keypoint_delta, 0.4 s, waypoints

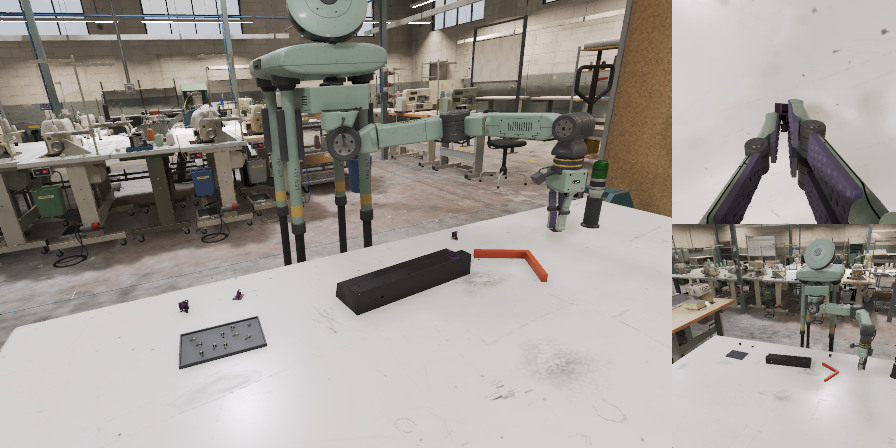R 567 368 938, 1 100 0, -5 0 100, 7. Base. Camera 429, -2 34 94, 100 6 0

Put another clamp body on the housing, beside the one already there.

R500489499500500505500500496
